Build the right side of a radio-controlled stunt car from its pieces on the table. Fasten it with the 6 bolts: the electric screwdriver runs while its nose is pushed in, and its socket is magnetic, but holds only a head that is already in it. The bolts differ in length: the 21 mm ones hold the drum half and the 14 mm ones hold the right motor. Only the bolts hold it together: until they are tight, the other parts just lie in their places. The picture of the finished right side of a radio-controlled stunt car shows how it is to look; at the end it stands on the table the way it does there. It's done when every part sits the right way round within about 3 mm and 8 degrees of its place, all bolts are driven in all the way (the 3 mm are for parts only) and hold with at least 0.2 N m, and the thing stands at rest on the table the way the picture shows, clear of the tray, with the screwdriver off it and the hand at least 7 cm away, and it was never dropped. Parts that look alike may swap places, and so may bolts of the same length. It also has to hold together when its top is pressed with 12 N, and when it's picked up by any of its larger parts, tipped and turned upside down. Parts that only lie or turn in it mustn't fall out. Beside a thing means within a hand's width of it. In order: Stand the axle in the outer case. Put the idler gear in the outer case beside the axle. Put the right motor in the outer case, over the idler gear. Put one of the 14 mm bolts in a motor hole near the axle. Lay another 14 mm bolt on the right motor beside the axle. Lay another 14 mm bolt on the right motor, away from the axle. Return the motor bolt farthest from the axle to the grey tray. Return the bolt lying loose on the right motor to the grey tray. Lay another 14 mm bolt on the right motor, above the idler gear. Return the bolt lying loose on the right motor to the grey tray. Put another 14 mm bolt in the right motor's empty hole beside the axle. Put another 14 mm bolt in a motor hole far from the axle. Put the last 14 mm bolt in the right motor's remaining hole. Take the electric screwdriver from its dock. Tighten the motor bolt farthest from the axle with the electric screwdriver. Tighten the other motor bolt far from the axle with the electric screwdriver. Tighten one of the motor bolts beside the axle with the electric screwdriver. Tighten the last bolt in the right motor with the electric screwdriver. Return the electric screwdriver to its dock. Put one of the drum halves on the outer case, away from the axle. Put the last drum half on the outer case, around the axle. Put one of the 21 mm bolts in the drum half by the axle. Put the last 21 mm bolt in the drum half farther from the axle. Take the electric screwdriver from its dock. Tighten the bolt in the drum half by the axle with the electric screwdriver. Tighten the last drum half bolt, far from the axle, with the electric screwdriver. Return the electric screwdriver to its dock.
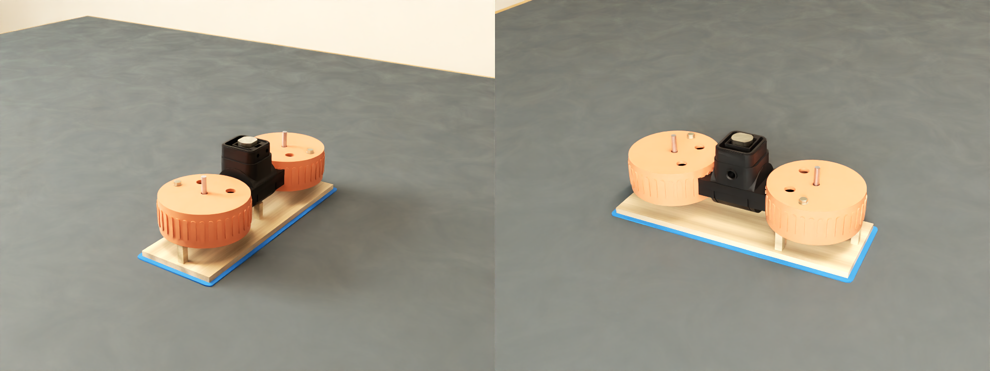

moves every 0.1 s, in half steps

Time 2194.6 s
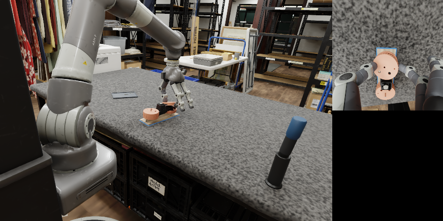C524 R509589486502600497567497426055t500460675i530610668m500538678r470610668e444484423

Rt500498501i500507495r500507495
Rt500500501i500504497m500495499
Rt500502500i500498501m500493499r500499501
Ri500493505m500492499r500494504
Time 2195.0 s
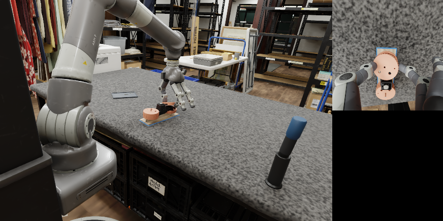C524 R509589486502600497567497426056t500459676i530616664m500538678r470616663e444484423

Rm500493499r500493505
Rt500501500i500494504m500494499r500494504
Ri500497502m500495500
Ri500501500r500500501
